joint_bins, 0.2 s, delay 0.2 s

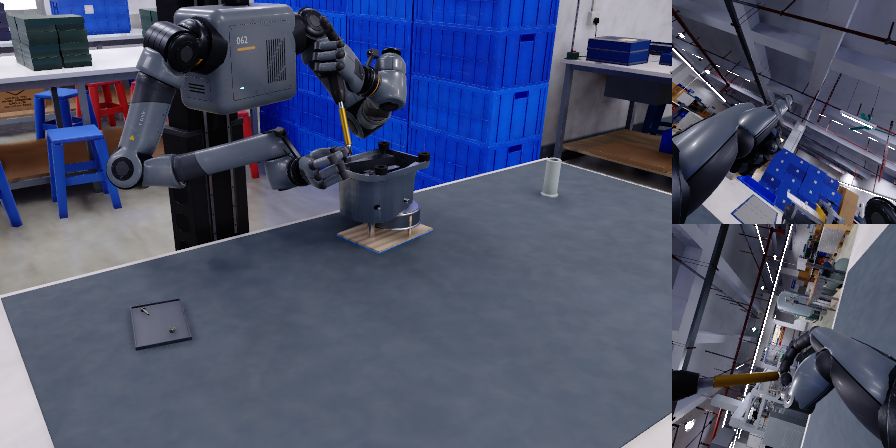R joints -12 28 -25 129 102 44 15, 538 -182 272, 81 40 43, 49 -87 -9, 0, tips 17 39 107, 24 52 109, 6 44 68, -13 41 61. L joints 35 12 -26 105 129 -54 1, 393 -155 443, -79 -61 9, -53 61 -59, 0, tips 68 -95 79, 24 -33 67, 6 -30 61, -12 -29 55. Torso joints 657. Base. Camera 1235 -1138 613, -56 73 -39, 79 61 0

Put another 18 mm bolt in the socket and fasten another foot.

128 155 140 132 162 108 123 0 128 128 128 128 128 128 128 128 128 128 128 128 128 128 128 128 128 128 128 0 128 128 128 128 128 128 128 128 128 128 128 128 128 128 128 128
